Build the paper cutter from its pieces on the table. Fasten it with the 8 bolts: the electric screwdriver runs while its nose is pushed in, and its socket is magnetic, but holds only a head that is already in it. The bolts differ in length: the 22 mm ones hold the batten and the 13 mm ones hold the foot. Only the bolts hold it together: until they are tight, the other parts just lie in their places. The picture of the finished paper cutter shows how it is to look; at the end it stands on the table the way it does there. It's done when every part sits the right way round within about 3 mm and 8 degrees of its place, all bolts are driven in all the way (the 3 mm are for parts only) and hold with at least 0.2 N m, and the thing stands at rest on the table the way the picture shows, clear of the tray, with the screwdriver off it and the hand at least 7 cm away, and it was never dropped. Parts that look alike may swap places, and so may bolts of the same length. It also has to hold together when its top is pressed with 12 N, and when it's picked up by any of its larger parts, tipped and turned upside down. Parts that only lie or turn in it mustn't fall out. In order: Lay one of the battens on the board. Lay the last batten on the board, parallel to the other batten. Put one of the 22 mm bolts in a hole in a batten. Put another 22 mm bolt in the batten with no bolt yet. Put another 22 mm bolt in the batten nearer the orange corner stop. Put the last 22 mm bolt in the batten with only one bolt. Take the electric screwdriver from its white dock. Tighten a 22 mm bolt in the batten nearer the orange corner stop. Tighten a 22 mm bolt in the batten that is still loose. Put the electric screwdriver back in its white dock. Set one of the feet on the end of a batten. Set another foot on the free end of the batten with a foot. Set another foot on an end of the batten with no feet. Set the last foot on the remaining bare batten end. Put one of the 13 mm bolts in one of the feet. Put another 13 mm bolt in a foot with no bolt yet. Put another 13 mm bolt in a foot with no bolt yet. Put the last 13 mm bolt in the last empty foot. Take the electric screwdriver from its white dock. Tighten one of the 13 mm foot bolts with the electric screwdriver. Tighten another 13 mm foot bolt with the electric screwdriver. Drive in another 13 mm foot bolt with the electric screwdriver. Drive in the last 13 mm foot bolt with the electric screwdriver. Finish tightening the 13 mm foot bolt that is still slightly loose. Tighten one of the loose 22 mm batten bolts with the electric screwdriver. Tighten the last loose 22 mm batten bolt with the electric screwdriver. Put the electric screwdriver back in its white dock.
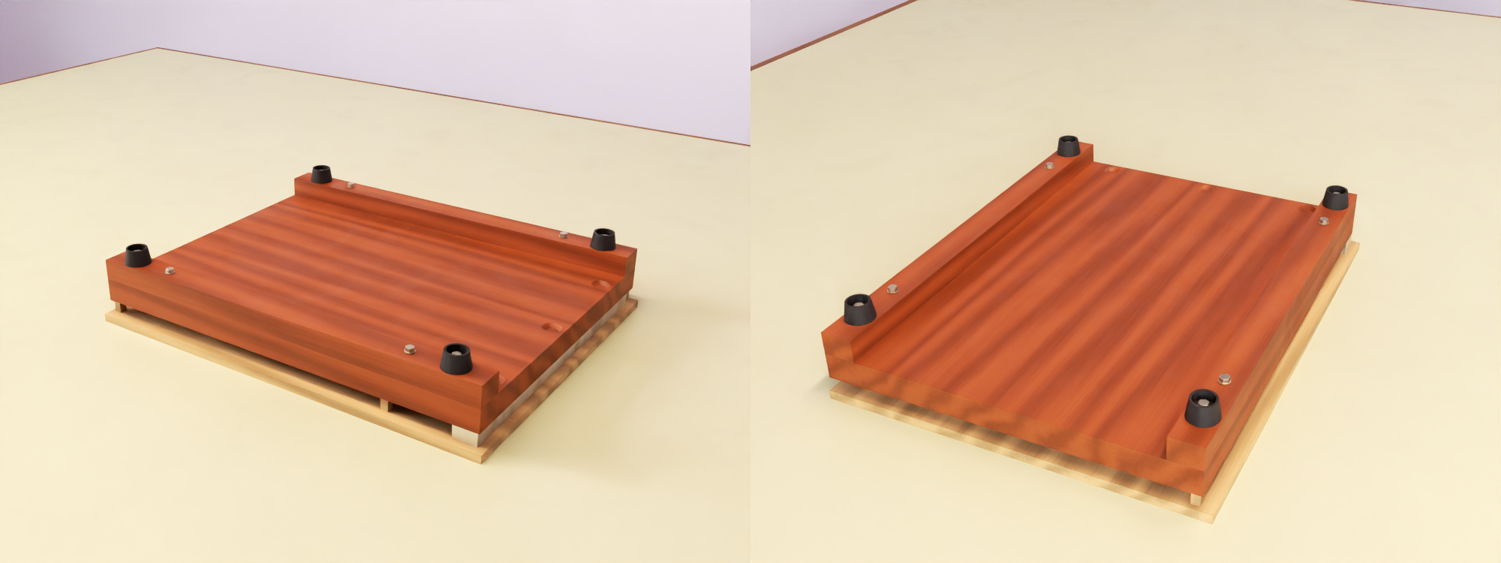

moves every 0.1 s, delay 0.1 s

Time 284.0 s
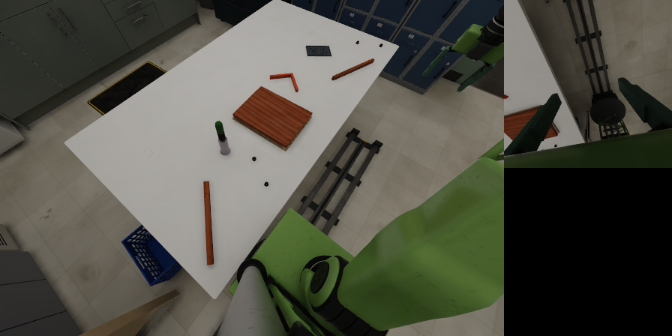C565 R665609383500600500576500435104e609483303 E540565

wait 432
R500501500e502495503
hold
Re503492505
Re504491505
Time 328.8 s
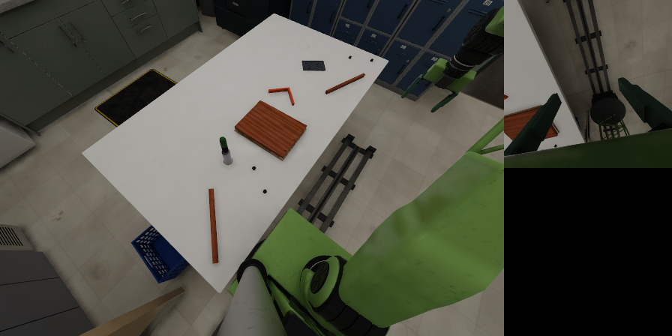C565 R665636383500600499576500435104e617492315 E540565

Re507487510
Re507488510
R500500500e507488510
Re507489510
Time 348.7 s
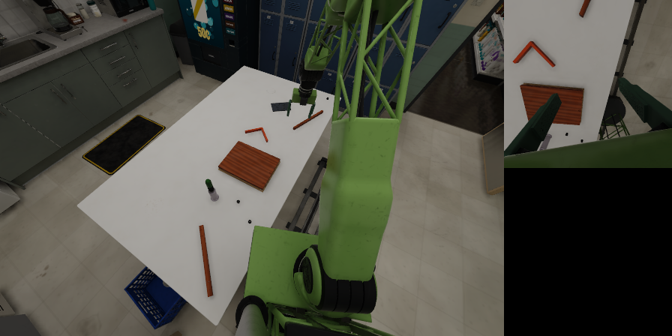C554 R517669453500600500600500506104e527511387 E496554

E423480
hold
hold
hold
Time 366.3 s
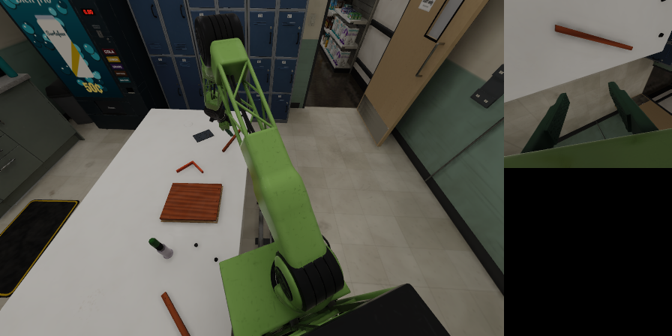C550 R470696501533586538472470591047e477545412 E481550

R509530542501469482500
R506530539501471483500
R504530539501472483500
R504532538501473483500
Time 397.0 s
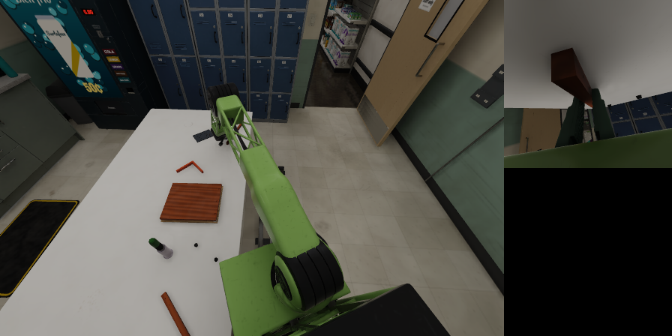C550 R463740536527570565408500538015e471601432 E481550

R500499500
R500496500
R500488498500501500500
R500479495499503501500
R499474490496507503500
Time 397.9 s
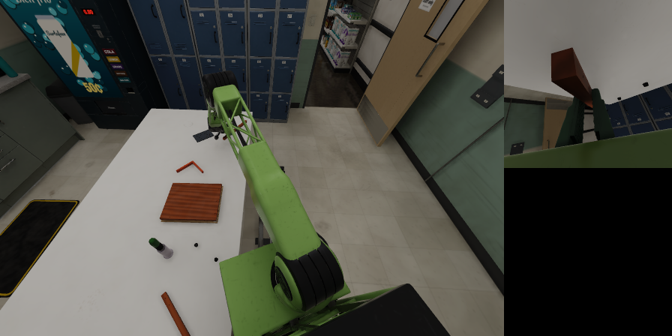C550 R462724528533580550419498558015e470585428 E481550

R495482480489514510500
R494482479489513511500
R493483481489513512500
R493485482489513514500
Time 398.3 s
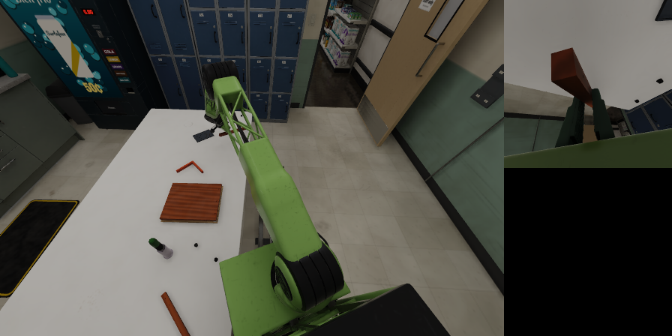C550 R459716519528591530433496574015e473575426 E481550

R492486482488512515500
R492484480488511517500
R491486480489511518500
R490487481488511519500
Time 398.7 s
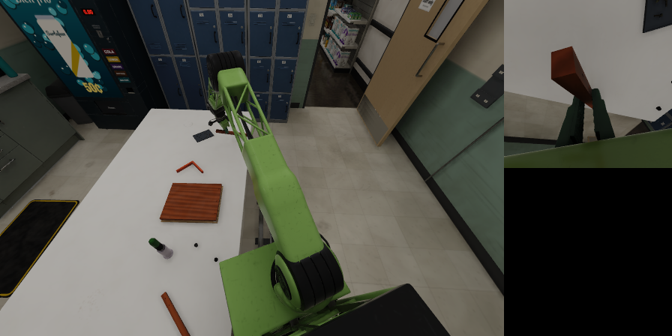C550 R455709509505599510450494587015e480567425 E481550

R490488481488511521500
R489488481489512522500
R490488481490512522500
R488491482490512522500
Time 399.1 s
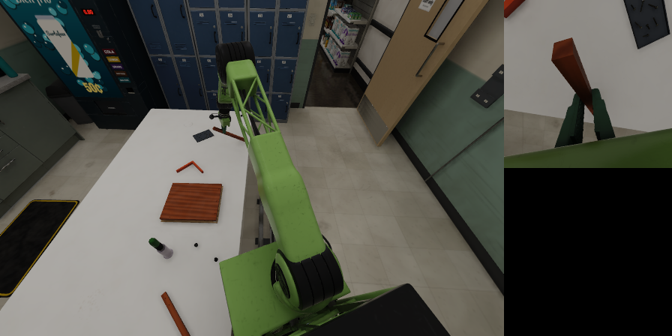C550 R450703501475597497468494595015e489560425 E481550

R487490483491512523500
R488490484492513523500
R489492485493513522500
R490495486494514521500
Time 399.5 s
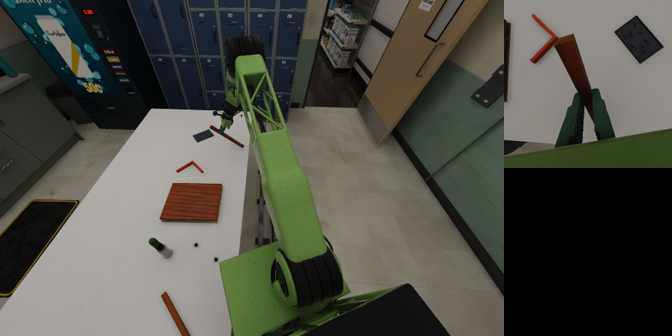C550 R444699494445584496488497599015e497557426 E481550

R492497487495515519500
R495502490497513515500
R496509495498509510500
R497513498498505506500
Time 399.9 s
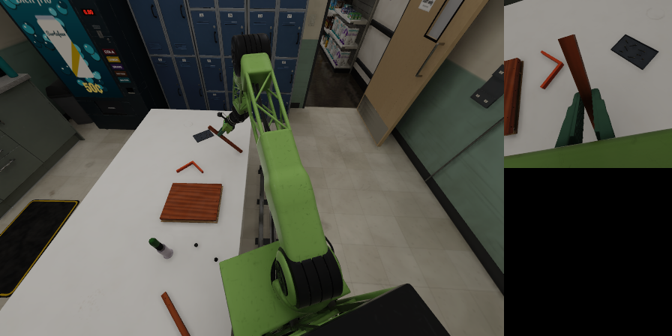C550 R442700491432573504504499600015e500557427 E481550

R499513498
R501511498
R501507499
R500504500
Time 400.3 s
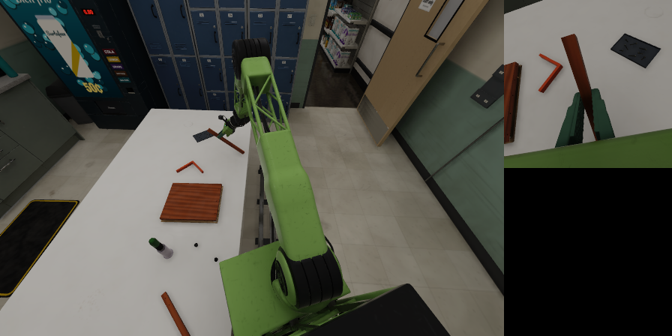C550 R442703491430571504506500600014e500560428 E481550

hold
hold
hold
R501502499
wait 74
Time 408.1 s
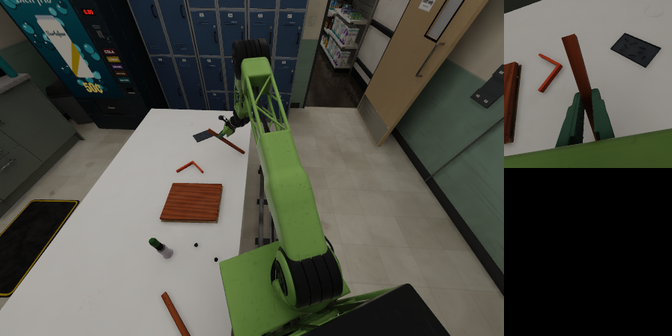C550 R442703491430572504506500600014e500560428 E481550

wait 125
R500498500
R500494500
R501481500500501506500
R500468500500501514500
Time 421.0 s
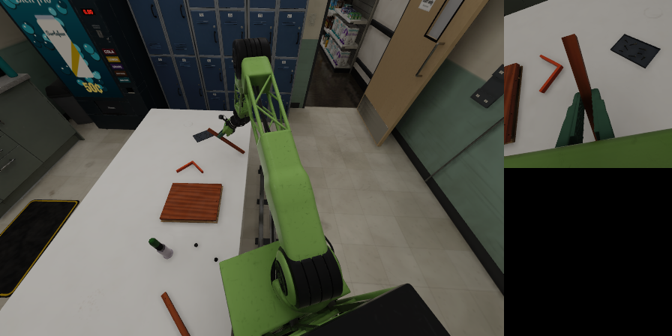C550 R442697491425566505507500600014e502558428 E481550

R501460500500502524500
R501457502501505534500
R504460504503507538500
R506468505506509538500
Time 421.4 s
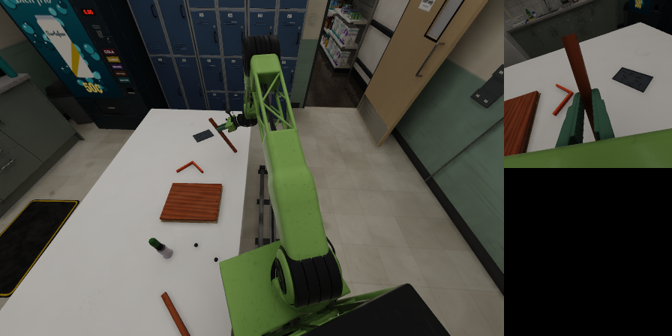C550 R443679492404524514515502599014e511560430 E481550

R506483504507509531500
R506500502506507521500
R504508501503504512500
R502511501501502505500
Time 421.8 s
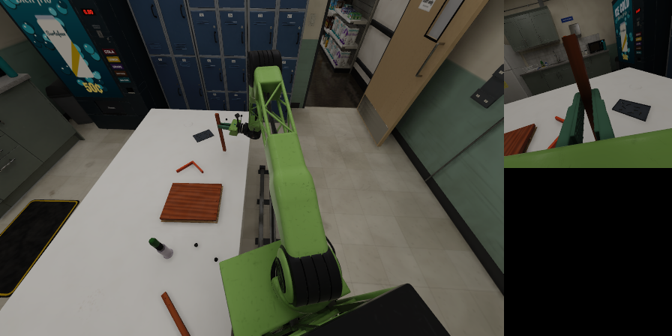C550 R445678493403496523523500597014e513573436 E481550

R501509500
R500506500
R500503500
hold
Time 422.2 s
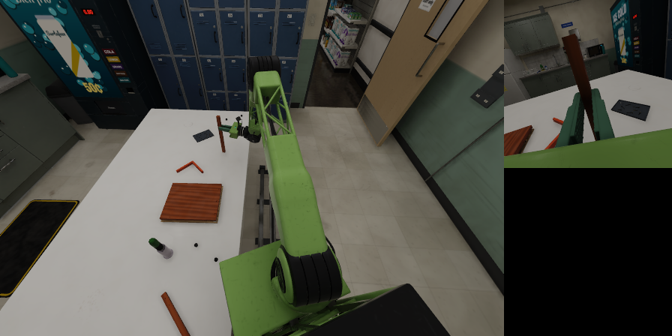C550 R445681493403495524524500597014e513576437 E481550

hold
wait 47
R500502500
R500503500
R500504500
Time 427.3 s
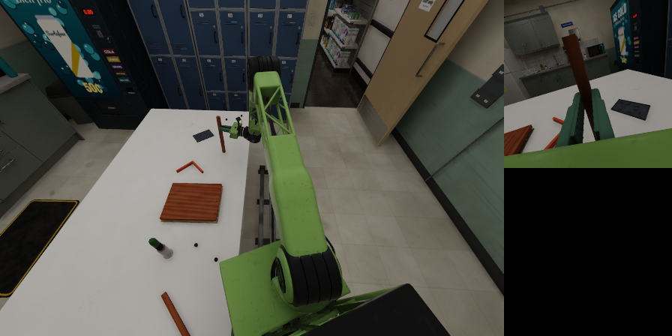C550 R445682493403495523524500597014e513577437 E481550

R500504500
R500504500
hold
R501502500
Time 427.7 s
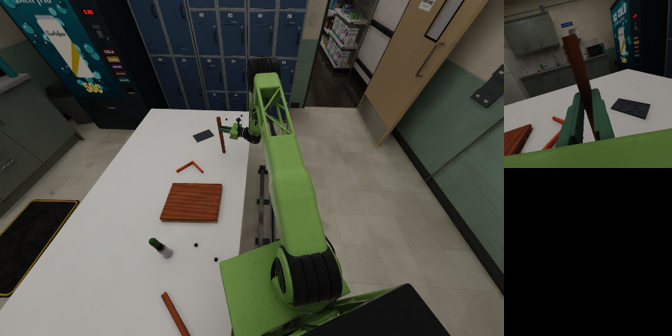C550 R445683493403495523524500597014e513578438 E481550

R501503500
hold
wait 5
R500503500500500499540
R500503500500500499540
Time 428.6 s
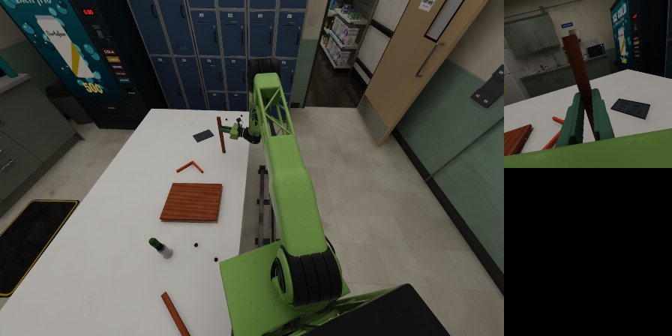C550 R445683493403495523524500597014e513578438 E481550

R500503500500500500540
R500500500500500500529
hold
hold
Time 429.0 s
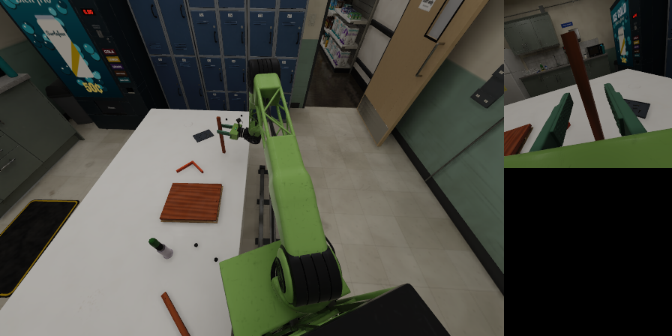C550 R445683493403495523524500597054e513578438 E481550

R500501499500499499500
R501503499499495497500
R502505499499490495500
R503509498500482491500
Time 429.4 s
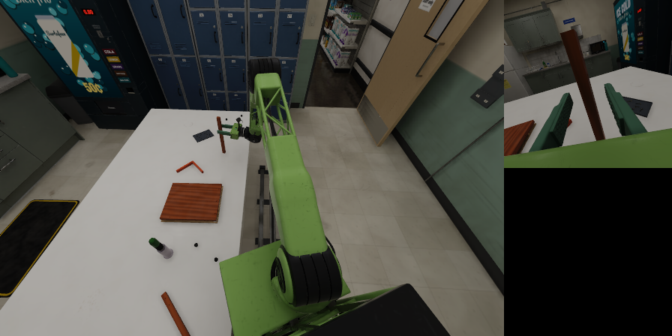C550 R446685492401501512512500599055e514579438 E481550

R502513497500476487500
R502514497501473486500
R503515498502471485500
R503516499505470484500
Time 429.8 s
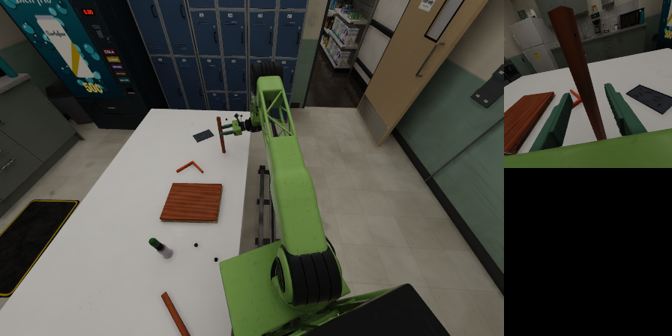C550 R447692491407523471470499595055e515584440 E481550

R502516499507469484500
R501516499508468485500
R502517499510468486500
R502516499512468487500
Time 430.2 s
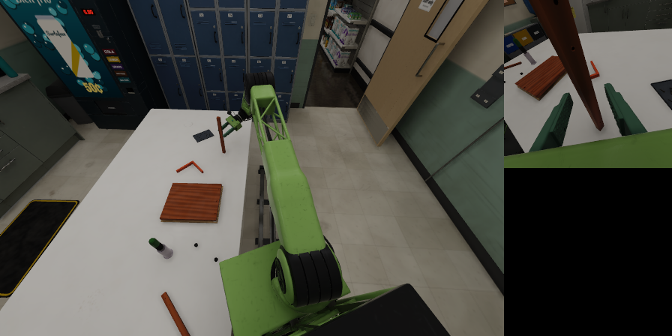C550 R448699491439548437428499570055e506595441 E481550

R501514498513468489500
R500514498514468491500
R501514498513471493481
R500509498510479496500
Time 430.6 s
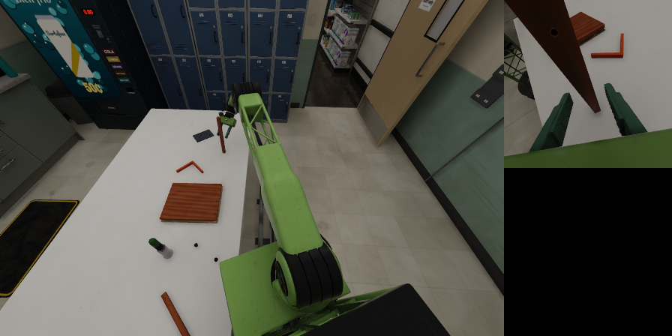C550 R449704491473566430406500535055e492603440 E481550

R500505498507487498500
R500503498503493499500
hold
hold
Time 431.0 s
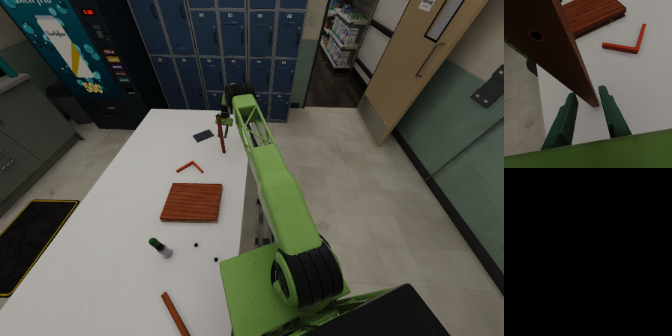C550 R449706490483570431403500523036e488603439 E481550

hold
hold
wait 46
R500499500
R500498500501500500464
